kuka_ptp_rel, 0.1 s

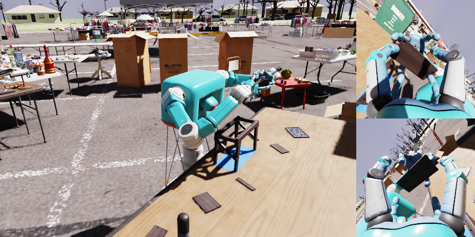R joints 60 50 -27 114 -56 40 -32, 421 -37 391, 0 100 0, -1 0 -100, 120, tips 0 -67 123, 67 0 123, 0 67 123, -67 0 123. L joints 69 55 -41 114 -44 29 -41, 421 14 391, 0 -100 0, 0 0 100, 80, tips 0 47 123, 50 0 123, 0 -46 123, -50 0 123. Torso joints 349. Base. Camera 850 -1279 722, -56 74 -38, 80 60 -2

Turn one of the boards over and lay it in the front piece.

R: PTP_REL {A1 0.84, A2 -0.36, A3 -0.88, A4 -0.19, A5 -0.68, A6 -0.51, A7 0.71}
R: GRIP(120.4)
L: GRIP(80.3)
